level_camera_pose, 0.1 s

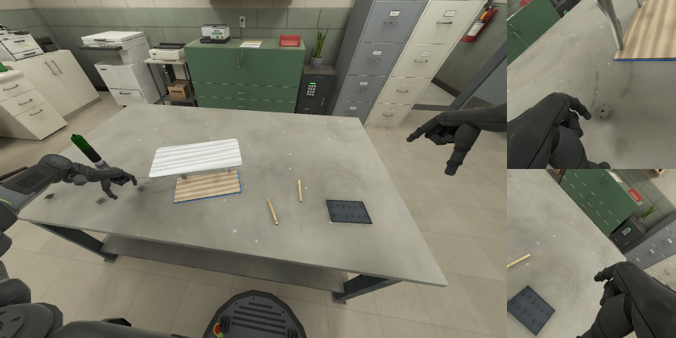R 423 272 312, 0 100 1, -11 -1 99, 71, tips 15 -12 123, 15 105 124, 6 43 74, -10 40 66, -21 39 60. L -544 570 428, 8 99 -9, -50 -4 -86, 47, tips 14 -5 124, 15 -89 124, 6 -43 74, -9 -40 66, -21 -39 60. Base. Head 9 43. Camera 1364, -1 72 69, 100 1 0
R606568328500600501489499599071t500500500i500500500m500500500r500500500l500500500 L364643357508599491450496414047t500500500i500500500m500500500r500500500l500500500 B500500500 E500500

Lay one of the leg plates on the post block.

Ri501500500m500501500 Lt500501500
